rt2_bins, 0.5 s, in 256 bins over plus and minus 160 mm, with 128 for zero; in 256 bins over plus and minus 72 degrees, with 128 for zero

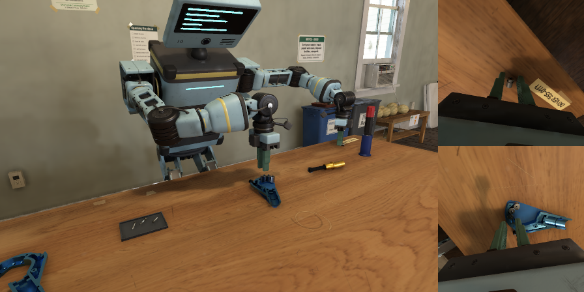R 490 50 825, 0 0 -100, 100 -7 0, 19. L 363 612 779, 0 0 -100, -49 87 0, 26. Base. Camera 1115 -438 1143, -85 44 -29, 47 88 -5

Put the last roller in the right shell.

0 128 128 128 128 128 128 212 128 128 125 128 128 128 195 128 128 128
